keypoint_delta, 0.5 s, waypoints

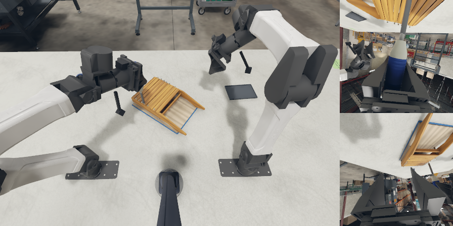R 188 455 540, -63 76 18, -27 1 -96, 70. L -111 424 427, 53 38 76, -81 -1 58, 37. Camera 1392, 0 84 55, 100 0 0

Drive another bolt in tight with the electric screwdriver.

R500500500 L500499500509500495493499507
